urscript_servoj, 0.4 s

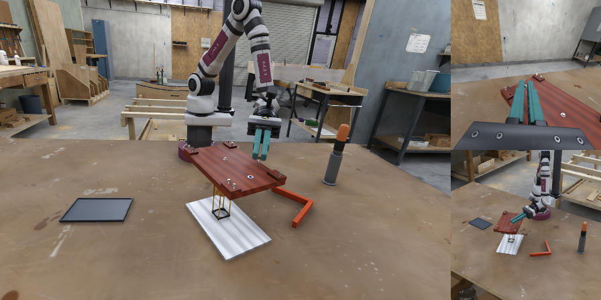R joints -37 32 129 -140 79 -38, 463 103 211, 91 -33 -24, -34 -94 -1, 6. Camera 910 -54 407, -91 16 -38, 15 99 7
servoj([-0.6498, 0.5661, 2.2563, -2.4378, 1.3704, -0.6711])
rq_move(236)

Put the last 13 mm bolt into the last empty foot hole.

servoj([-0.7003, 0.6274, 2.1526, -2.3712, 1.3653, -0.7172])
rq_move(255)
